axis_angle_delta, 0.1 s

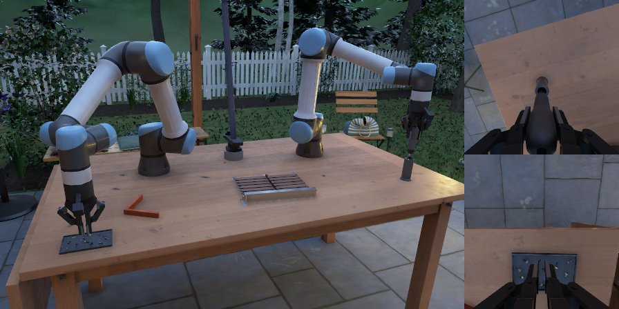R 659 -685 80, 1 0 -100, 0 -100 0, 8. L 512 651 214, 0 1 -100, -26 -97 -1, 34. Camera 1639 -570 612, -90 31 -32, 32 95 1

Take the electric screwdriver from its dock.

right position: 0.0 0.0 0.0; gripper: 0.9
left position: -0.1 0.0 3.1; rotation: -0.58 0.82 0.03 0.1; gripper: 2.4
